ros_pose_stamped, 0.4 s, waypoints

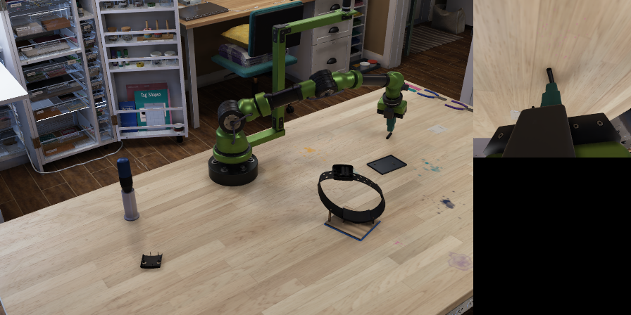R 140 621 798, -11 23 -97, -91 -41 1, 0. Camera 1307 -844 1757, -72 47 -52, 56 83 -3
pose: {position: {x: 0.1399, y: 0.6214, z: 0.7983}, orientation: {x: -0.833, y: 0.538, z: 0.111, w: 0.069}}
gripper: {position: 0.0000}

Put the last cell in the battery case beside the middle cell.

pose: {position: {x: 0.1399, y: 0.6245, z: 0.7866}, orientation: {x: -0.833, y: 0.538, z: 0.111, w: 0.069}}
